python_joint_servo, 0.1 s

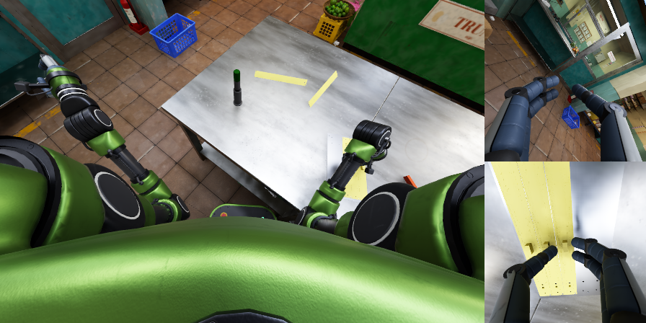R joints 28 -2 125 -38 -104 -126, 368 -447 801, 0 0 -100, 13 99 0, 21, tips 0 -20 146, 12 18 146, -12 17 146. L joints 40 2 136 11 -28 129, 468 597 1111, 48 86 -17, 63 -20 75, 19, tips 0 19 145, 12 -18 147, -12 -18 147. Torso joints 500. Base. Camera 88 3 1480, 36 2 -93, 6 -100 0
right.servo_j([0.486, -0.026, 2.185, -0.669, -1.813, -2.204])
right.gripper.move(0.021)
right.move_thumb(0.000, -0.020, 0.146)
right.move_index(0.012, 0.018, 0.146)
right.move_middle(-0.012, 0.017, 0.146)
left.servo_j([0.700, 0.033, 2.377, 0.189, -0.492, 2.255])
left.gripper.move(0.019)
left.move_thumb(0.000, 0.019, 0.145)
left.move_index(0.012, -0.018, 0.147)
left.move_middle(-0.012, -0.018, 0.147)
torso.move(0.500)
base.move(0.000, 0.000, 0.000)

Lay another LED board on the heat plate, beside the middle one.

right.servo_j([0.517, -0.082, 2.281, -0.660, -1.825, -2.258])
right.gripper.move(0.020)
right.move_thumb(0.000, -0.019, 0.146)
right.move_index(0.012, 0.017, 0.146)
left.servo_j([0.700, 0.033, 2.378, 0.191, -0.492, 2.254])
left.move_thumb(0.000, 0.018, 0.145)
left.move_index(0.012, -0.017, 0.147)
